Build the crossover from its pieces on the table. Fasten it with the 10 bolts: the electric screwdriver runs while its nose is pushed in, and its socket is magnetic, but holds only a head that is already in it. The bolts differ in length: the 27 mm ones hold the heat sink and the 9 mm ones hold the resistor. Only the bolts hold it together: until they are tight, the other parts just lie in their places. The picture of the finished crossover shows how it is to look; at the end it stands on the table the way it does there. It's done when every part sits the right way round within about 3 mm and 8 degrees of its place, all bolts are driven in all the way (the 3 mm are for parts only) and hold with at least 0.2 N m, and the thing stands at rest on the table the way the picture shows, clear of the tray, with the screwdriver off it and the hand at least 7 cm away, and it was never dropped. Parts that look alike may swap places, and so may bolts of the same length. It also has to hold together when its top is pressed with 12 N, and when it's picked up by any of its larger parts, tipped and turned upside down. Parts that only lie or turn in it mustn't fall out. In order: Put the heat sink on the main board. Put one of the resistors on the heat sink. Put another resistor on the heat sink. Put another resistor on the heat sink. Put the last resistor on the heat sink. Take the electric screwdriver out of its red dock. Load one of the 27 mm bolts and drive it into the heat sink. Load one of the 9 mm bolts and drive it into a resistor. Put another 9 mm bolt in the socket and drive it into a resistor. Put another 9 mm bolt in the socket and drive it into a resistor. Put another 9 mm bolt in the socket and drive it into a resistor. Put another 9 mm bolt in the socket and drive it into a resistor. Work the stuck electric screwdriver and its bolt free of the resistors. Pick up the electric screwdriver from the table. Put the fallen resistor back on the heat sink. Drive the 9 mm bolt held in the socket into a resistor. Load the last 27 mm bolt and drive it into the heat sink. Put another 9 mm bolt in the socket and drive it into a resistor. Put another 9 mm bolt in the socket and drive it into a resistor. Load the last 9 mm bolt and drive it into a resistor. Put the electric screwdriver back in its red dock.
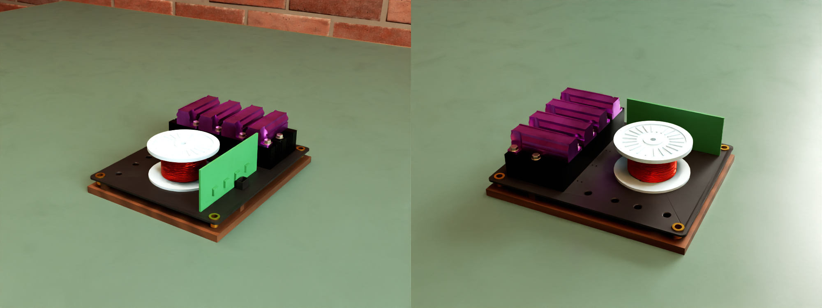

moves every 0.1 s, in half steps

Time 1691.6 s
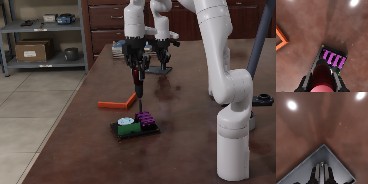C522 R520687808500600500542500409006e510548758 L490642654500600500563500422037e543529606

hold
hold
hold
hold
L500514500
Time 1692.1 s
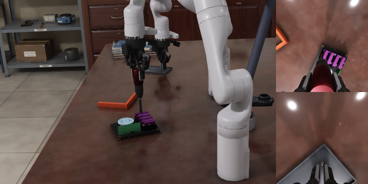C522 R520687808500600500542500409006e510548758 L490642654500600500563500422037e543530606

L500518500
hold
hold
L502520498
hold
